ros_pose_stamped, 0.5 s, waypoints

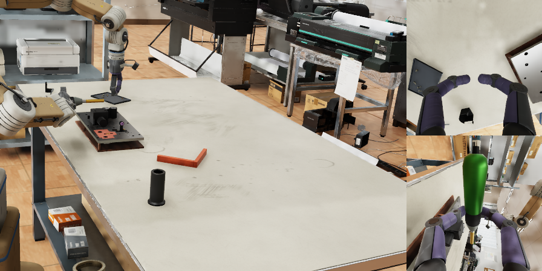R 324 114 891, -3 99 -16, -4 16 99, 21, tips 0 -21 145, 0 17 145. L 501 416 839, 3 9 -100, -26 -96 -10, 13, tips 0 15 130, 0 -15 131. Base. Camera 457 -1798 1457, 17 93 -33, 99 -15 8
right_pose: {position: {x: 0.3237, y: 0.1136, z: 0.8906}, orientation: {x: -0.027, y: 0.760, z: 0.649, w: 0.001}}
right_gripper: {position: 0.0210}
right_thumb: {thumb_x: 0.0000, thumb_y: -0.0208, thumb_z: 0.1446}
right_index: {index_x: 0.0000, index_y: 0.0168, index_z: 0.1453}
left_pose: {position: {x: 0.5011, y: 0.4157, z: 0.8391}, orientation: {x: -0.990, y: 0.130, z: -0.007, w: 0.048}}
left_gripper: {position: 0.0127}
left_thumb: {thumb_x: 0.0000, thumb_y: 0.0147, thumb_z: 0.1304}
left_index: {index_x: 0.0000, index_y: -0.0145, index_z: 0.1310}
base: {forward: 0.0000, left: 0.0000, turn_left: 0.000}

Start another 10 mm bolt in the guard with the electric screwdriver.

right_pose: {position: {x: 0.3240, y: 0.1115, z: 0.8914}, orientation: {x: -0.027, y: 0.759, z: 0.650, w: 0.001}}
right_gripper: {position: 0.0060}
right_thumb: {thumb_x: 0.0000, thumb_y: 0.0062, thumb_z: 0.1316}
right_index: {index_x: 0.0000, index_y: -0.0196, index_z: 0.1250}
left_pose: {position: {x: 0.5012, y: 0.4138, z: 0.8399}, orientation: {x: -0.990, y: 0.131, z: -0.007, w: 0.050}}
left_gripper: {position: 0.0125}
left_thumb: {thumb_x: 0.0000, thumb_y: 0.0146, thumb_z: 0.1304}
left_index: {index_x: 0.0000, index_y: -0.0152, index_z: 0.1308}
base: {forward: -0.0255, left: 0.1330, turn_left: -0.068}
